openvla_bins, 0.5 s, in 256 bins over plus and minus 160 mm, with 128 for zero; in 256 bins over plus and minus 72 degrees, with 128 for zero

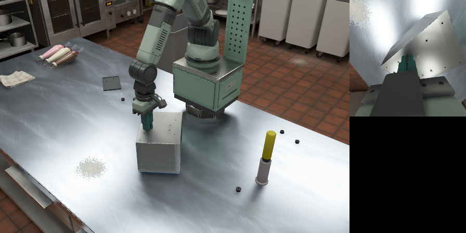R -100 36 1233, 3 84 55, 56 -47 68, 6. Camera 892, 0 -82 -57

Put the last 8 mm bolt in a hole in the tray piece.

136 126 131 129 214 187 0
